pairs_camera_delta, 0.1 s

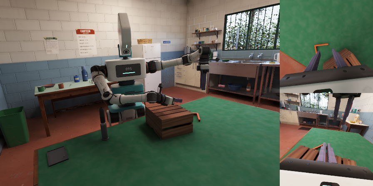R 286 53 1133, 82 9 57, 54 22 -81, 6. L 454 -42 1142, 6 96 26, -20 27 -94, 53. Base. Camera 555, -5 -96 -26

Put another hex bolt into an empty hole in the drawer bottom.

R: position x=+2 y=+17 z=+9 rotation rx=-0.8 ry=-0.2 rz=-1.2 grip=-6 | L: position x=+0 y=+0 z=+0
